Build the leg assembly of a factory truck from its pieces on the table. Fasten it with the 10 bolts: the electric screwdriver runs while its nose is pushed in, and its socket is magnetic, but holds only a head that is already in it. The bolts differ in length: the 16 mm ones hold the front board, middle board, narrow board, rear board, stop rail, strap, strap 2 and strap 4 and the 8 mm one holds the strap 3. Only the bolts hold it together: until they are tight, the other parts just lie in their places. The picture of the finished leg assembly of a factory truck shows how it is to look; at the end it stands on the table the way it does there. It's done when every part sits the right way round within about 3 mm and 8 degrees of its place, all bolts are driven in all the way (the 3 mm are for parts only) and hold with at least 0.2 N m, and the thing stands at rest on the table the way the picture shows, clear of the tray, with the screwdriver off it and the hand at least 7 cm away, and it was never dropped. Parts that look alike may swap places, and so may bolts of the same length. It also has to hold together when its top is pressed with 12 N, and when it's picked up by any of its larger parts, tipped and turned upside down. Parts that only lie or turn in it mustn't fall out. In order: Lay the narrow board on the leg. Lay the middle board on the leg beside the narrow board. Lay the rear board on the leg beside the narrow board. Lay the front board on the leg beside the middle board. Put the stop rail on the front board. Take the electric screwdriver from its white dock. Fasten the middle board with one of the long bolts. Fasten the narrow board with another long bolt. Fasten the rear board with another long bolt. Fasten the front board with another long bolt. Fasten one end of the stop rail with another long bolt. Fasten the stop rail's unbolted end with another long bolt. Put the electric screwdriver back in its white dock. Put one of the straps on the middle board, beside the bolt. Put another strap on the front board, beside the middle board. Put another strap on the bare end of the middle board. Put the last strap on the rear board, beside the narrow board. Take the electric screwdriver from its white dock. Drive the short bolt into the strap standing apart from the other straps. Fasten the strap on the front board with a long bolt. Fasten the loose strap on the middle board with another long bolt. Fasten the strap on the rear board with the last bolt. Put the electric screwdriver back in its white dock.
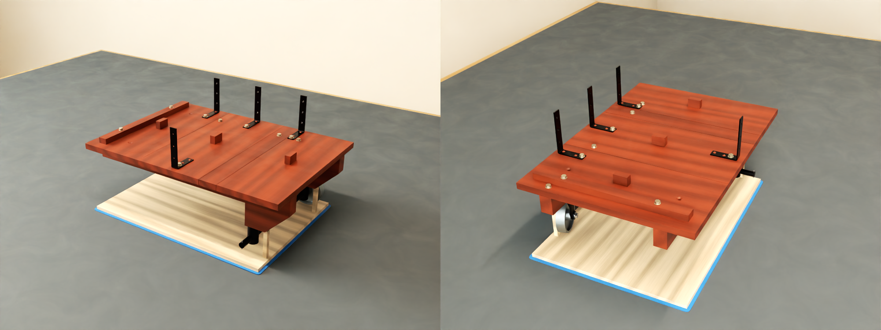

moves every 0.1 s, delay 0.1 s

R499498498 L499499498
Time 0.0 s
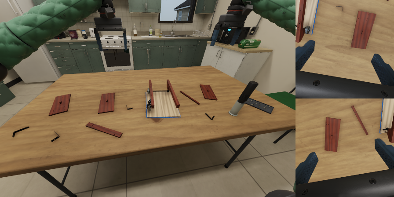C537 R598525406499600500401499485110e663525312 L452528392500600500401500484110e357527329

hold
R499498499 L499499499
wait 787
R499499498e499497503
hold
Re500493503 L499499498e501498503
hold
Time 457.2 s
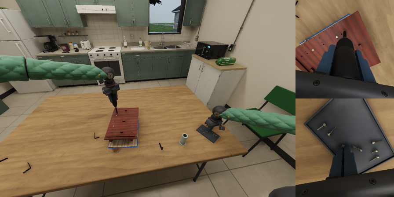C537 R622681380499600500402499478002e680570281 L431620406499600500566501575036e346525320

hold
R499497499 L499503498
R500492499 L499498498
R500485499 L499491498
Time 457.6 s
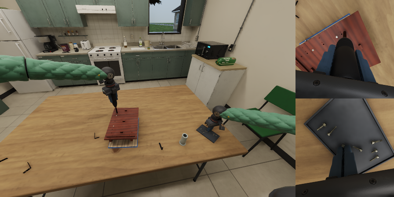C537 R622680380499600500402499478002e681570281 L431619406499600500566501575036e346525319

R496477499498502502500 L500483498
R490470498495505504500 L502474498
R477465498491508508500 L511463495e511484504
R463465498488511511500 L522459491
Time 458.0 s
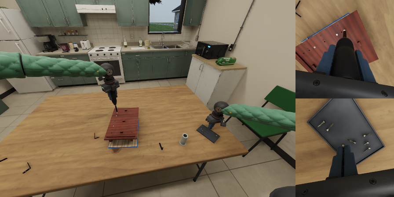C537 R618669379493600493401492485002e681568280 L433610405499600500565500576036e347520318

R452469500485513512500e488511530 L533461489
R444474501484513511500 L541466488
R442480502483513510500 L544473488e528486517
R440484501482513511500 L547475487
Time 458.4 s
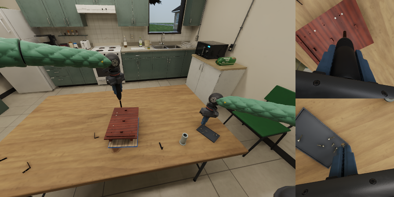C537 R596658380475593475403476507002e677571291 L449596401499600500566500575036e354512321

R441486501483512510500 L547478485
R442487499483511509500 L548481483
R442486500482511508500 L550482483e536490520
R441486501481511508500 L551484483
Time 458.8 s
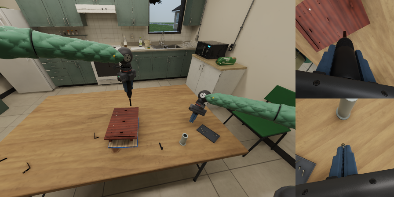C537 R572653380457580458410468530002e669579304 L470589394499600500566501576036e366506326

R443487502480510508500 L550487485
R443488501480510507500 L550490485
R443488501480509506500 L549495485
R442488502479509506500e467523533 L549501484e543500519
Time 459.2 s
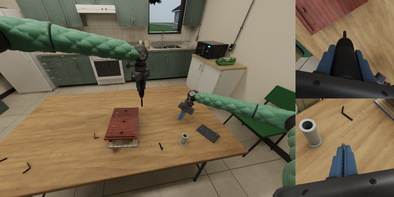C537 R548648382443561445419472551002e658588316 L491586388499600500566501576036e380502332

R442488502479508506500 L539513486
R443488503479507506500 L527522491
R440488502478506505500 L514523495
R442489502479505505500e460525527 L504516498
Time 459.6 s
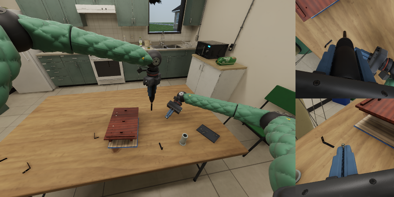C537 R524644383433537435427484566002e644597328 L503594385499600500566501575036e390504337

R447489502480504504500 L499507498
R453489501481503504500
R466492500486502503500
R478494500491502502500
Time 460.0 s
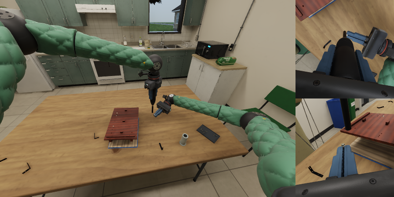C537 R505641384429515431430498571002e633605335 L504597384499600500566500575036e392505338

R488496499
R495498499
R499498499500500500500
hold
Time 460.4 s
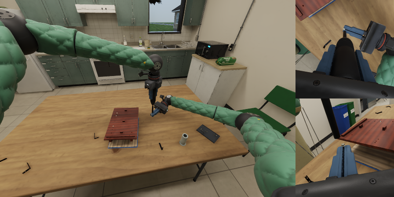C537 R502640384428512431431501572002e631607335 L504597384499600500566500575036e391505338

hold
R499499499
hold
hold
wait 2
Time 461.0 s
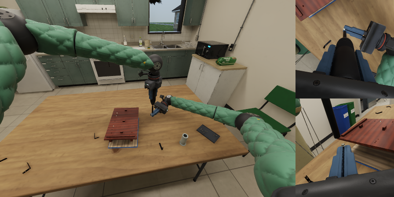C537 R502640384428512431431501572002e631607336 L504597384499600500566500575036e391505338

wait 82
L498500499
L495504499
L494508499
L496507499
